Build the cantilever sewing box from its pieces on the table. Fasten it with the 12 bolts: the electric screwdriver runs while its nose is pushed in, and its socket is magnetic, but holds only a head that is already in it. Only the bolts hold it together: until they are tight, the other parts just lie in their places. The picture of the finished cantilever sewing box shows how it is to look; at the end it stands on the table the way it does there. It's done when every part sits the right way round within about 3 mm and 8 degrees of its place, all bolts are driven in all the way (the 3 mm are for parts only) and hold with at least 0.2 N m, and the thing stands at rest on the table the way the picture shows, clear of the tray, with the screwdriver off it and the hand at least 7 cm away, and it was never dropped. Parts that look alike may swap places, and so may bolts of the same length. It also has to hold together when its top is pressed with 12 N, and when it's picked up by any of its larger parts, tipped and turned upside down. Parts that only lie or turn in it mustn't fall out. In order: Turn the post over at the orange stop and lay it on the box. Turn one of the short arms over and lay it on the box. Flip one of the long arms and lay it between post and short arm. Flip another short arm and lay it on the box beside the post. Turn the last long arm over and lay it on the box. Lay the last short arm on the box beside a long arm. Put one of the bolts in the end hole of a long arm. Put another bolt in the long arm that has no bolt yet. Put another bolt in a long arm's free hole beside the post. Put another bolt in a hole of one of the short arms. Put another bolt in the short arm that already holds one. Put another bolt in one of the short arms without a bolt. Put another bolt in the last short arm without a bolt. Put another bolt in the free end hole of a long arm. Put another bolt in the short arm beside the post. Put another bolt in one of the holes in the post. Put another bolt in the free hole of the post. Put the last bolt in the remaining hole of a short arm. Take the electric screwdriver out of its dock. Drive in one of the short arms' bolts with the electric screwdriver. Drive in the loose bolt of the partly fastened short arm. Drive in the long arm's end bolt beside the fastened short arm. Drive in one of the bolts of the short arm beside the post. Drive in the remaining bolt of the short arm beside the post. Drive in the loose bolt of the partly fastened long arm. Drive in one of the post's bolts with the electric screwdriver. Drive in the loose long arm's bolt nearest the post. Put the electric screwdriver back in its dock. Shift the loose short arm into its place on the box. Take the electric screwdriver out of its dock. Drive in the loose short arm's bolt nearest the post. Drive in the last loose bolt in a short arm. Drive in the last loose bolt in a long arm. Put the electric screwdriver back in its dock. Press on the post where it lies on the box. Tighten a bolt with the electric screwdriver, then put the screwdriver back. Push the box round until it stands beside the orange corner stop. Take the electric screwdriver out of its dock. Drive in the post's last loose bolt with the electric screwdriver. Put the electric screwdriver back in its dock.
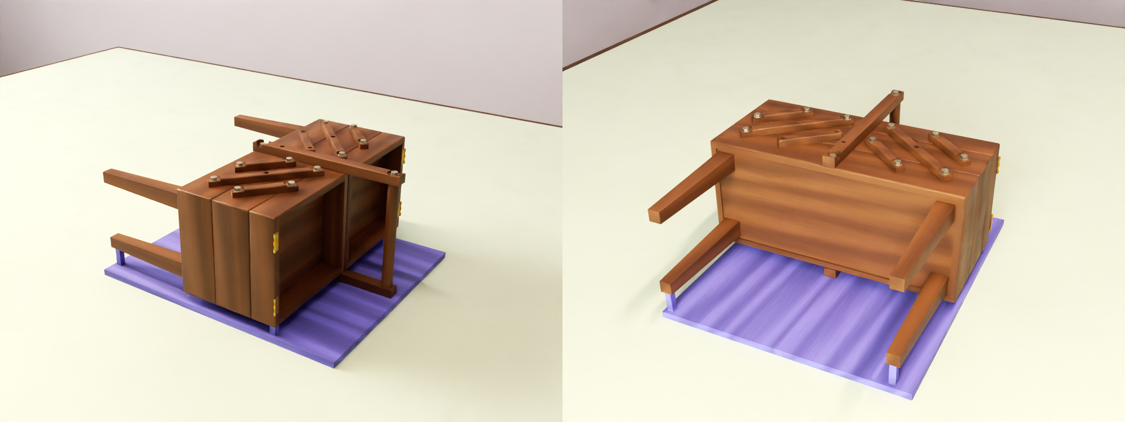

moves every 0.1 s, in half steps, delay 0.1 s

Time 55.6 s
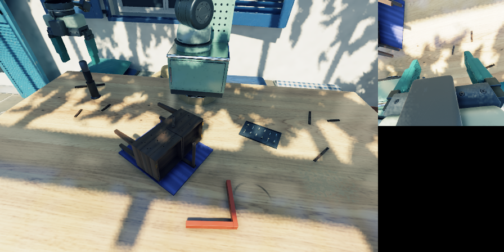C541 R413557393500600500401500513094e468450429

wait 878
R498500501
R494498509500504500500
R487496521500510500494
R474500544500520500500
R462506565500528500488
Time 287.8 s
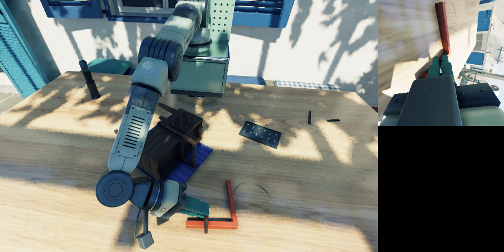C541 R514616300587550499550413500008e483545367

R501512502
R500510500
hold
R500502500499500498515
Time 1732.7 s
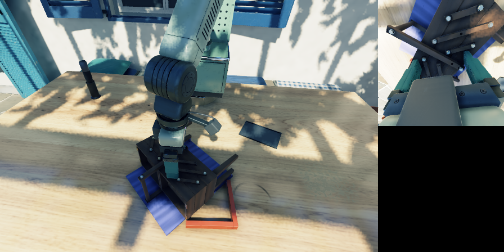C541 R494595324500600501510499600092e520482378

hold
hold
R502500499500502500488
hold
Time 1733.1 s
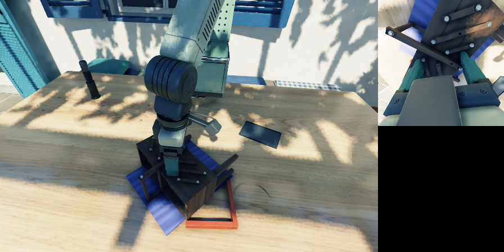C541 R493595325499600502511498599079e521482378

R506502498502504499500
R509502499501506497500
R509502499501506497500
hold
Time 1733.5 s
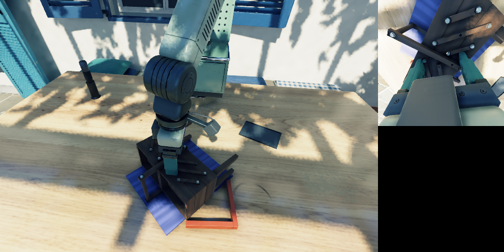C541 R493595325499600502512498599074e521482378

R509502499501506497504
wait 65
R511502498
hold
hold
R509502499499504498500
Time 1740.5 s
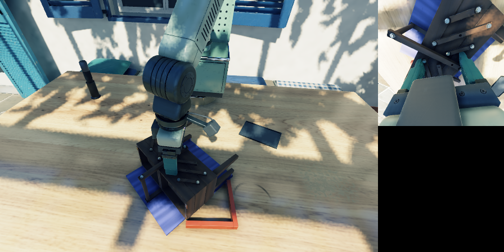C541 R493595325499600502512498599074e521482378

hold
hold
R511502498
hold
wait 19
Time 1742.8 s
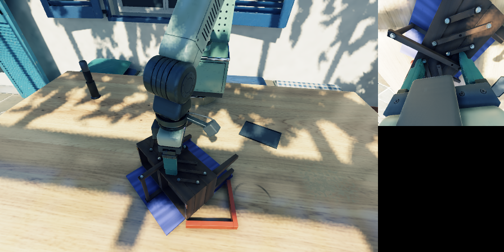C541 R493595325499600502512498599074e521482378

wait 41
R511502498501504497490
R509504499
R509508499503504498500
R510510500
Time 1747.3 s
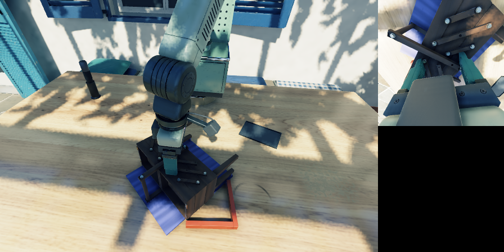C541 R493595325499600502512498599074e521482378

R512512499505506497500
R512514499
R513516498506510498500
R514516500506512498500
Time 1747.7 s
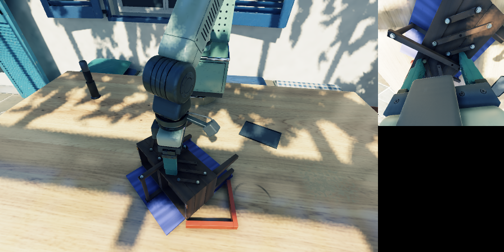C541 R493595325499600502512498599074e521482378

R514518500508514497500
R514518500507516496500
R514518500505518497500
R517518500506520498500
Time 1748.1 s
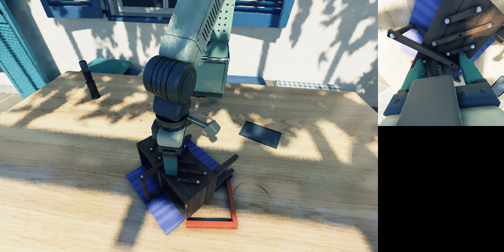C541 R493595324499600502513498599074e521482378

R519518499508522497500
R519518499505524497500
hold
hold
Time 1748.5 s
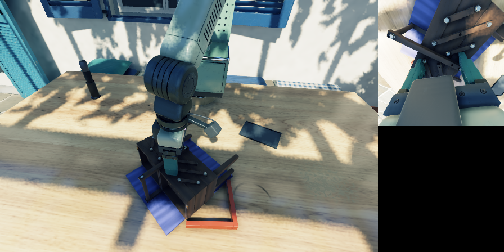C541 R493595324499600503515498599071e522483377

R518520502
R518520502505520497500
hold
hold
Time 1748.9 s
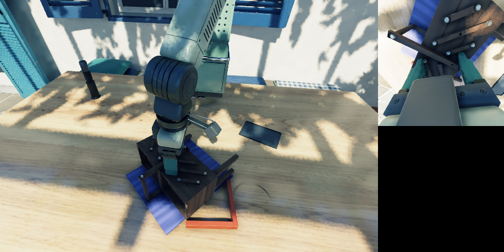C541 R493595324499600503516497599071e522483377

hold
hold
hold
hold
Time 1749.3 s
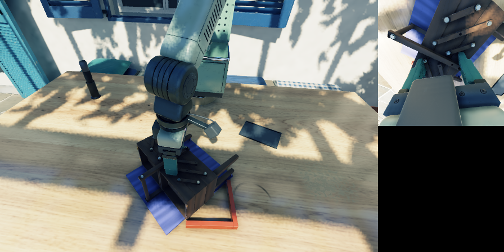C541 R493595324499600503516497599071e522483377

hold
hold
hold
hold
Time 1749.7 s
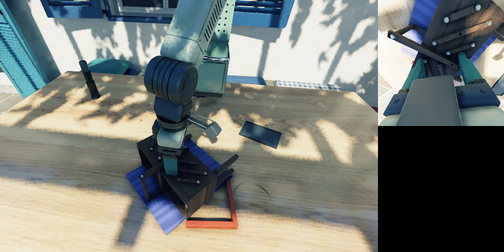C541 R493595324498600503516497599071e522483377

hold
hold
hold
hold
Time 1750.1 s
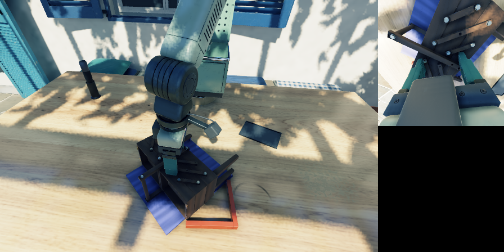C541 R493595324498600503516497599072e522483377

hold
hold
hold
hold
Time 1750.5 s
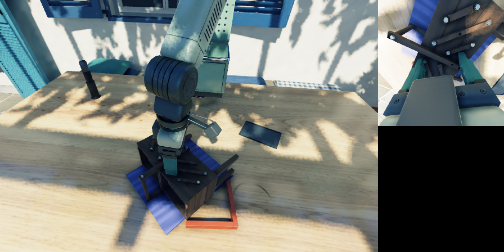C541 R493595324498600503517497599072e522483377

hold
hold
hold
hold
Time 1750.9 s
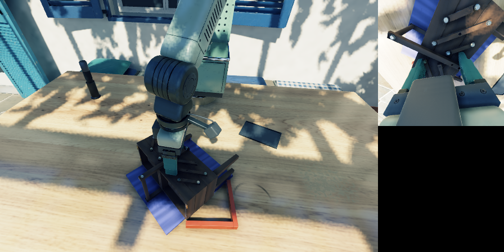C541 R493595324498600503517497599072e522483377

hold
hold
hold
hold
hold
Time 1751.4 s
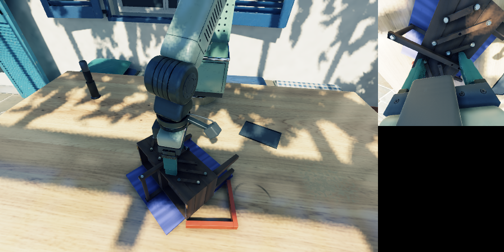C541 R493595324498600503517497599072e522483377

hold
hold
hold
hold
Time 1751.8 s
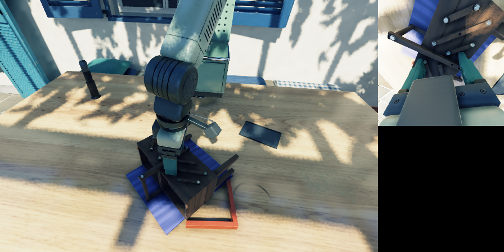C541 R493595324498600503517497598072e522483377

hold
hold
hold
hold
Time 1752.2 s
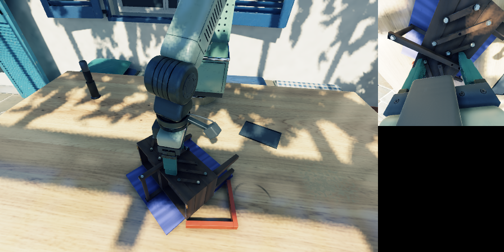C541 R493595324498600503517497598072e522483377

hold
hold
hold
hold
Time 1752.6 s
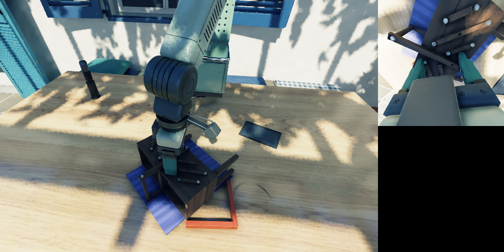C541 R493595324498600503518497598072e522483377

hold
hold
hold
hold
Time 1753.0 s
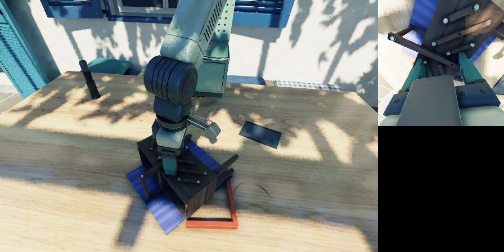C541 R493595324498600503518497598072e522483377

hold
R500500500502500499514
hold
hold
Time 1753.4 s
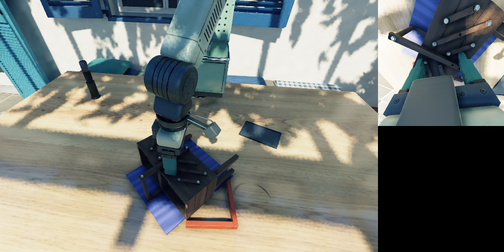C541 R493595324498600502516498599070e522483378

R503500501502506499493
hold
hold
hold
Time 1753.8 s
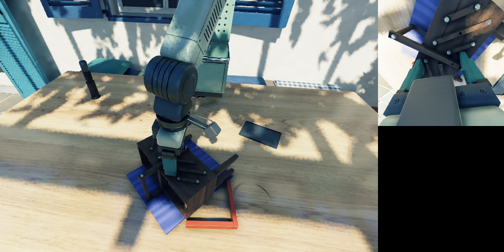C541 R493595325498600503517497598074e522483377

hold
hold
hold
hold
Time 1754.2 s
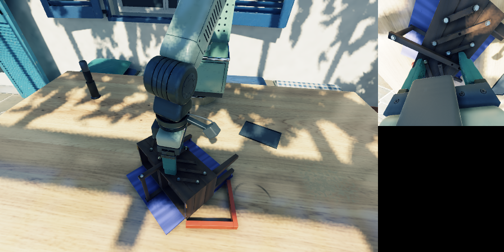C541 R493595325498600504517497598073e522483377

hold
hold
hold
hold
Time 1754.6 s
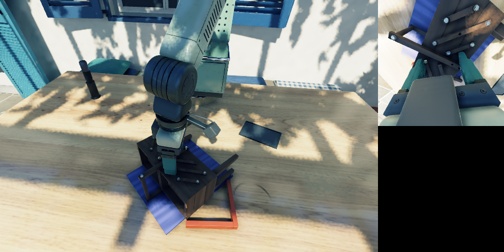C541 R493595325498600504517497598073e522483377

hold
hold
hold
hold
hold
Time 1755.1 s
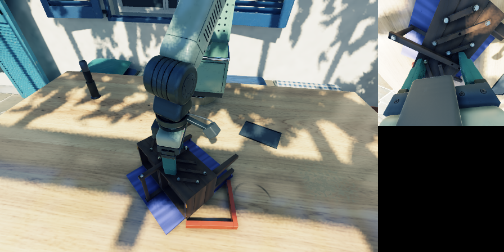C541 R492595325498600504517497598073e522483377

hold
hold
hold
hold
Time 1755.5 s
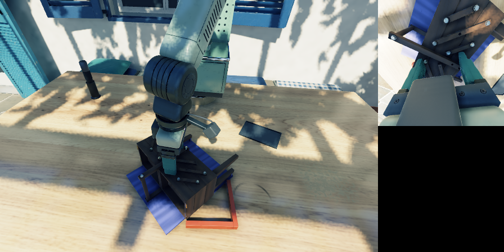C541 R492595325498600504517497598072e522483377

hold
hold
hold
hold
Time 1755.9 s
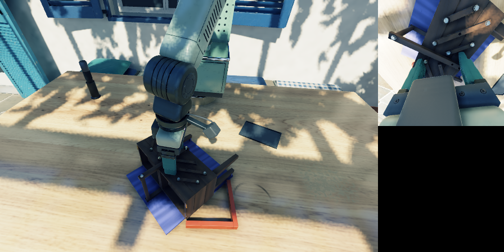C541 R492595325498600504517497598072e522483377

hold
hold
hold
R502500496498502501493
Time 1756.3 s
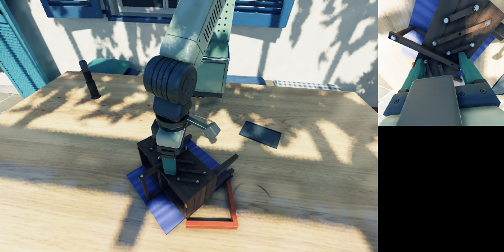C541 R492595325498600504517497598073e522483377

hold
R503500498499500498500
hold
R504500499
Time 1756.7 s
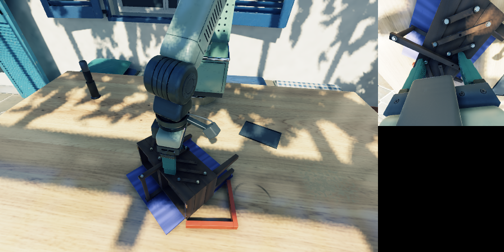C541 R492595324498600503517497598070e522483377

hold
hold
R504498499500502500507
hold
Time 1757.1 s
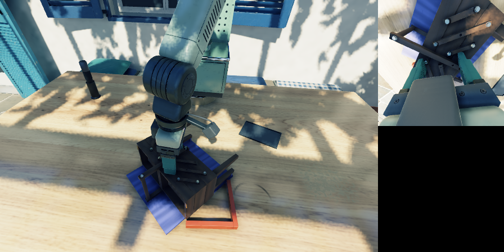C541 R492595324498600503517497599069e522483377

hold
R503500498499502498500
hold
hold
hold
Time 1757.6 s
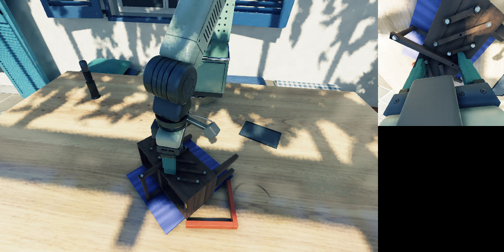C541 R492595324498600503517497599069e522483377

hold
hold
hold
hold
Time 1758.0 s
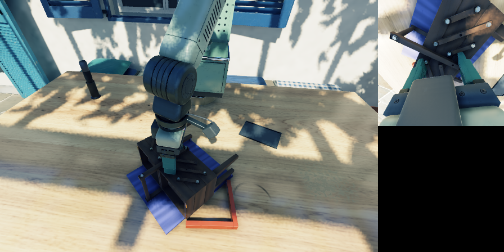C541 R492595324498600503517497599069e522483377

hold
hold
hold
hold
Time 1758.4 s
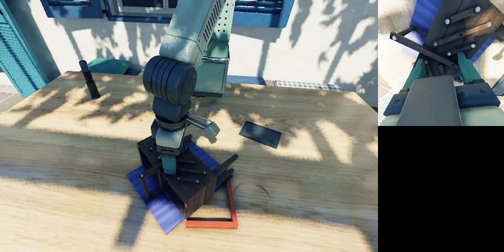C541 R492595324498600503517497599069e522483377

hold
hold
hold
hold
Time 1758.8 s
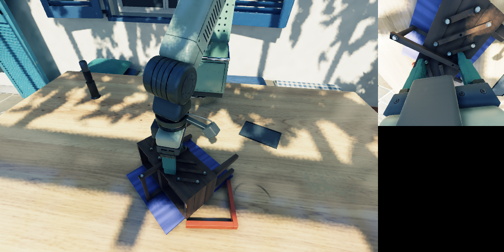C541 R492595324498600503517497599069e522483377

hold
hold
hold
hold
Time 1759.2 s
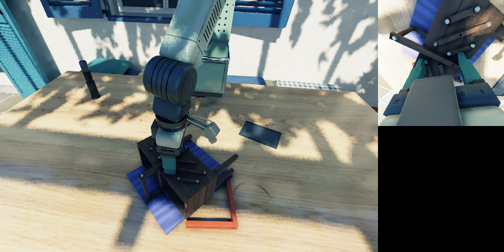C541 R492595324498600504517497599069e522483377

hold
hold
hold
hold
hold
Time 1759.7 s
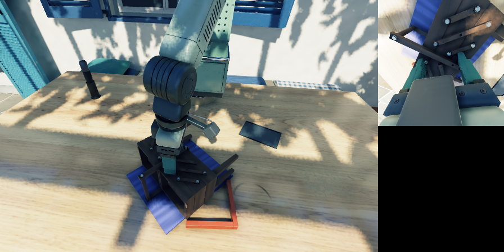C541 R492595324498600503517497599069e522483377

hold
hold
hold
hold
hold
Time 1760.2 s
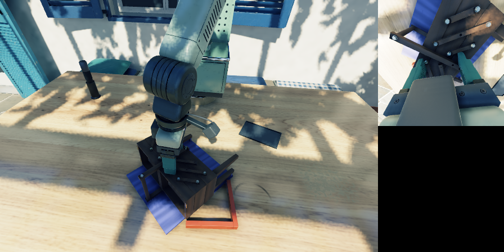C541 R492595324498600503517497599069e522483377

hold
hold
hold
hold
hold
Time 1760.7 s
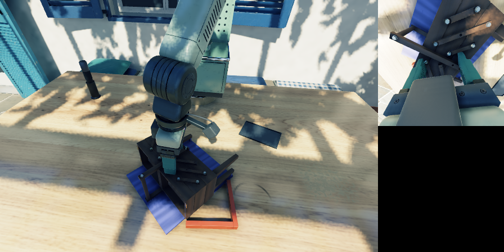C541 R492595324498600503517497599069e522483377

hold
hold
hold
hold
hold
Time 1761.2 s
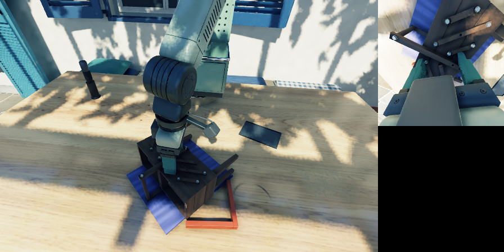C541 R492595324498600503517497599069e522483377

hold
hold
hold
hold
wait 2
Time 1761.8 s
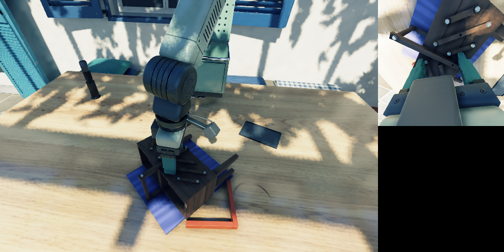C541 R492595324498600503517497599069e522483377

hold
hold
hold
hold
R503500498499502498514
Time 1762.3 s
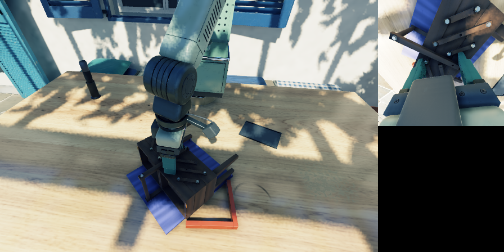C541 R492595324498600503517497599069e522483377

hold
R503500498500502500503
hold
R500500500
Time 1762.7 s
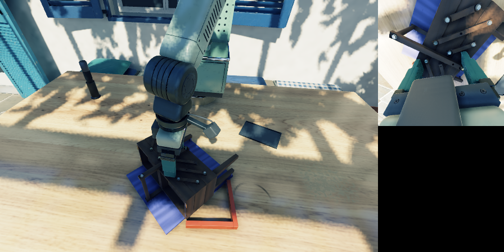C541 R493595324498600503517497598084e522483377

hold
hold
hold
R502500499499500498504
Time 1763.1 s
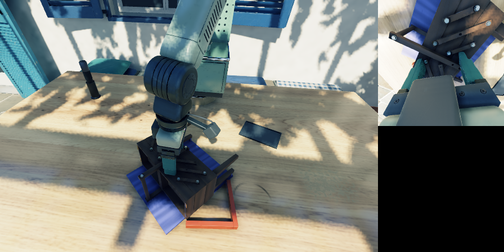C541 R492595324498600503517497598073e522483377

hold
hold
hold
hold
